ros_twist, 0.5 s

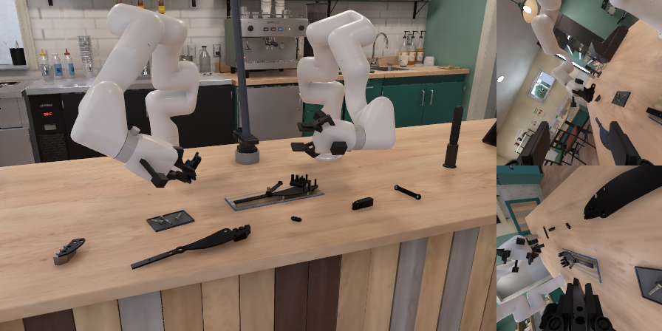R 511 -335 924, -9 83 -55, -19 -56 -81, 13. L 485 4 981, -11 -99 7, -50 0 -87, 70. Camera 1464 -474 1268, -90 29 -32, 31 95 -1

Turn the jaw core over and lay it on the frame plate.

right_twist: {linear: {x: 0.007, y: 0.223, z: 0.030}, angular: {x: 0.55, y: 0.31, z: -0.10}}
right_gripper: {position: 0.000}
left_twist: {linear: {x: 0.000, y: 0.000, z: 0.000}, angular: {x: 0.00, y: 0.00, z: 0.00}}
left_gripper: {position: 0.070}
